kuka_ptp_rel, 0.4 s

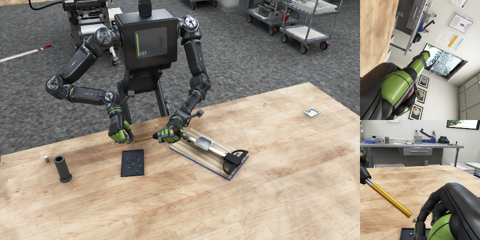R joints 25 56 -45 121 -4 -56 109, 534 -233 104, 58 38 -73, 78 -53 34, 0, tips 18 40 105, 19 52 107, 6 45 63, -10 43 56, -22 42 51. L joints 48 -2 -55 58 58 20 129, 652 -127 252, 29 -58 77, -87 19 47, 0, tips 67 -95 80, 21 -40 77, 5 -36 73, -11 -34 71, -29 -47 76. Torso joints 363. Base. Camera 1404 -378 907, -73 30 -62, 37 93 1

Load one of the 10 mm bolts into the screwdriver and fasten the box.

R: PTP_REL {A1 -2.36, A2 -3.98, A3 -2.15, A4 -0.34, A5 -16.15, A6 -5.54, A7 3.34}
R: GRIP(0.3)
L: PTP_REL {A1 0.00, A2 -0.04, A3 0.06, A4 0.01, A5 0.01, A6 -0.06, A7 -0.08}
